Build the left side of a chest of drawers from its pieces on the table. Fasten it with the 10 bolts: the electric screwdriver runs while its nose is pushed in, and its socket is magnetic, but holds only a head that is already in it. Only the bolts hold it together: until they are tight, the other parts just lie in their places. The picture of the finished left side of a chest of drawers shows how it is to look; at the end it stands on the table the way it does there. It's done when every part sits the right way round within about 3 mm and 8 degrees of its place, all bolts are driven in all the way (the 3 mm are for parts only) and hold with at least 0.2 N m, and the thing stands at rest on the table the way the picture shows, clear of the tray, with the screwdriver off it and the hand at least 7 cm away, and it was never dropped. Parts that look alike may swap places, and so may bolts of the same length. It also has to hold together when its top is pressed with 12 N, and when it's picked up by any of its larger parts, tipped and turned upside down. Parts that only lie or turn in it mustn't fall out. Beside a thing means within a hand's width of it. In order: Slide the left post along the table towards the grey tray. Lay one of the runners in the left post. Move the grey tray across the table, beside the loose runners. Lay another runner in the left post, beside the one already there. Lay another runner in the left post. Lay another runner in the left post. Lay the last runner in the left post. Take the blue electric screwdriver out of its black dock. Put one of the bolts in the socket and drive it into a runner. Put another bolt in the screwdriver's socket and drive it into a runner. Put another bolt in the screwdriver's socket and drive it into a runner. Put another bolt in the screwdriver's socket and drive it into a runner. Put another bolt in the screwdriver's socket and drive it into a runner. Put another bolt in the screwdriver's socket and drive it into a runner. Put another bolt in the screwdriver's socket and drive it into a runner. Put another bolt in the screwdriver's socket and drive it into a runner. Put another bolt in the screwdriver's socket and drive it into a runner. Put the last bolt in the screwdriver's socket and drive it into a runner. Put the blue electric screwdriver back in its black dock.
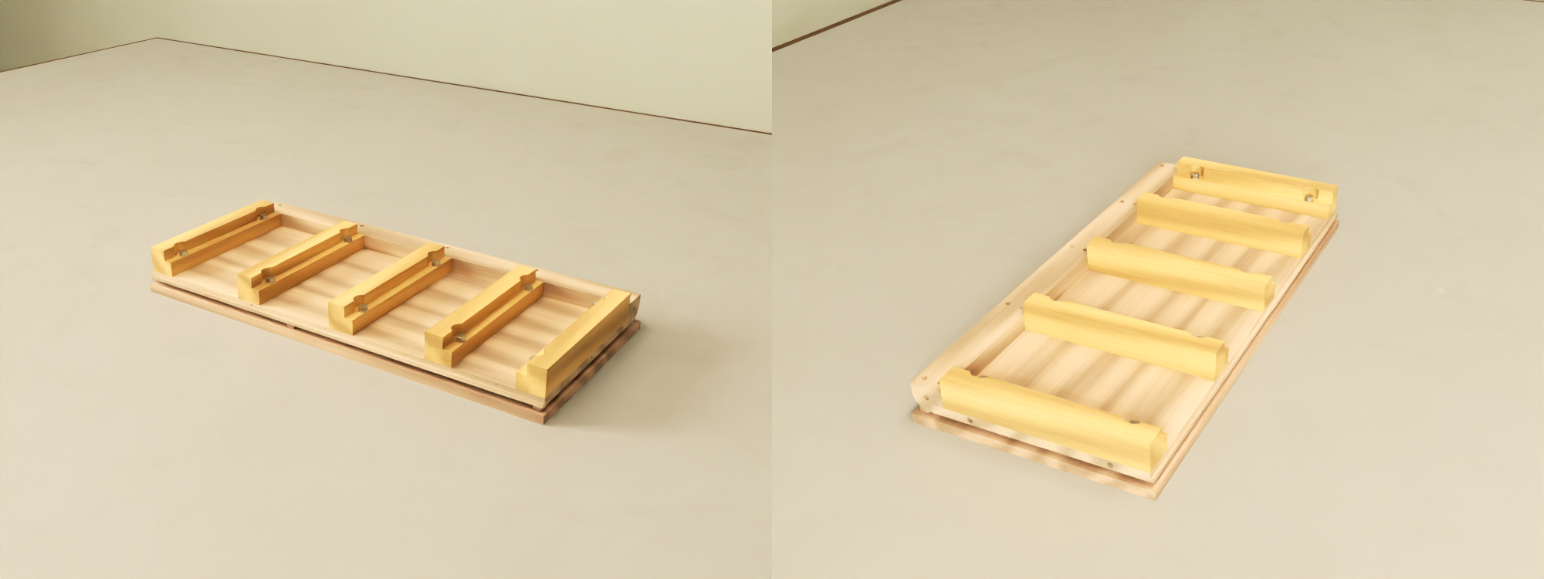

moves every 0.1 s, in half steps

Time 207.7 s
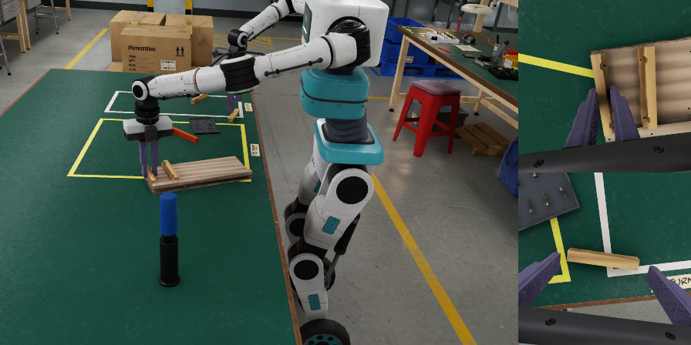C527 R489668719500600500521500598128e541571765 L431677576500600501590499543018e494584543

L500506498
L502508498
L502510498
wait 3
R498500498
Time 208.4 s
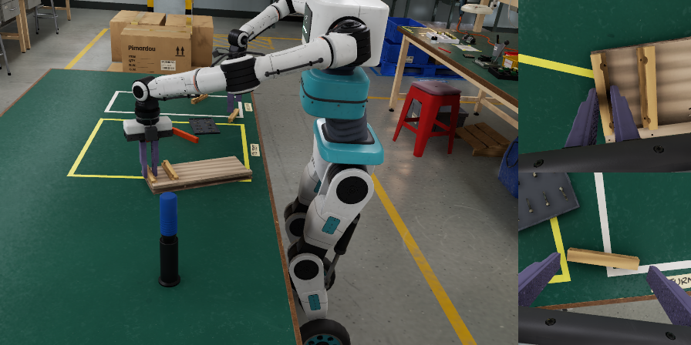C527 R489668719500600500521500598128e541571765 L431677576500600501590500543018e494584543

hold
hold
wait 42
R500502500
R500508500
